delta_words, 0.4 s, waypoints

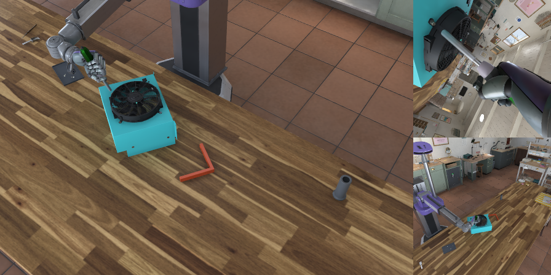R -376 1061 1136, 34 9 -93, 94 -10 33, 0, tips 35 65 102, 19 32 75, 6 29 74, -8 27 69, -18 29 64. Base. Camera 1344, 0 77 63, 100 0 0

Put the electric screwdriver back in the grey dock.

R up 8 tipaway 0t499501500i500499499m500501500r500500499l501500492 B500500500
